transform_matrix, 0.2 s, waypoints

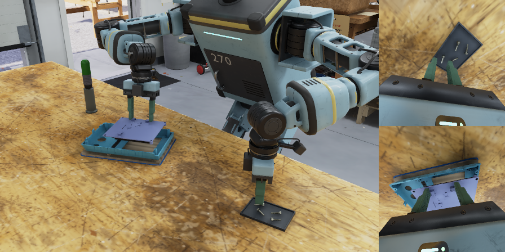R 475 -89 84, 18 10 -98, -52 85 -1, 60. L 499 413 35, 0 0 -100, 82 58 0, 25. Base. Camera 1156 832 597, -63 -64 -44, -71 71 -1
right matrix: -0.834 -0.522 0.177 0.475 -0.512 0.853 0.099 -0.089 -0.202 -0.007 -0.979 0.084; gripper: 0.060
left matrix: -0.577 0.817 -0.001 0.499 0.817 0.577 -0.002 0.413 -0.001 -0.002 -1.000 0.035; gripper: 0.025
base: 0.000 0.000 0.000

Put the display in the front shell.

right matrix: -0.833 -0.523 0.182 0.475 -0.512 0.852 0.105 -0.089 -0.210 -0.006 -0.978 0.076; gripper: 0.049
left matrix: -0.577 0.817 -0.001 0.499 0.817 0.577 -0.002 0.413 -0.001 -0.002 -1.000 0.036
